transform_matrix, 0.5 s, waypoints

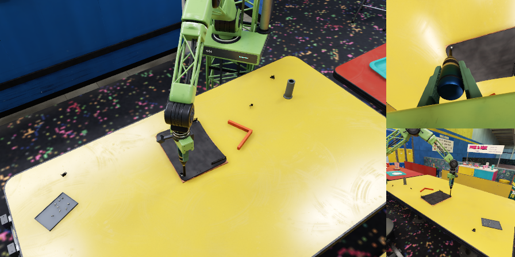R 981 84 915, 0 0 -100, -68 -73 0, 36. Base. Camera 1731 430 1971, -63 -25 -73, -34 94 -3
matrix: 0.730 -0.684 0.001 0.981 -0.684 -0.730 -0.001 0.084 0.001 0.000 -1.000 0.915; gripper: 0.036
base: 0.000 0.000 0.000

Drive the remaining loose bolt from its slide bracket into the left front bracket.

matrix: 0.730 -0.684 0.001 0.979 -0.684 -0.730 0.000 0.083 0.001 -0.001 -1.000 0.916; gripper: 0.026
